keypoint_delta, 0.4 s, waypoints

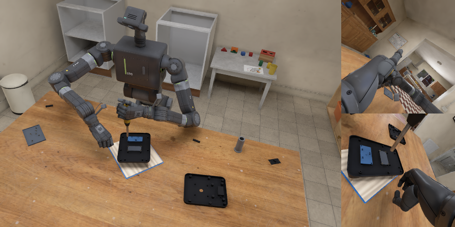R -271 1033 933, 0 100 0, 80 0 -59, 3, tips 18 34 107, 18 61 108, 6 43 74, -10 41 66, -21 39 60. L -205 781 990, -86 -12 49, 47 19 86, 0, tips 66 -95 80, 21 -39 75, 5 -37 74, -11 -38 74, -29 -45 74. Base. Camera 1126, 5 65 76, 100 -7 0

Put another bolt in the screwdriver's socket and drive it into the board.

R335513545503501511495501491i500500500m500500500r500500499l500500500 L499499500499502501499502501t499499500i500499496m500499494r500499496l500500498 B500500500
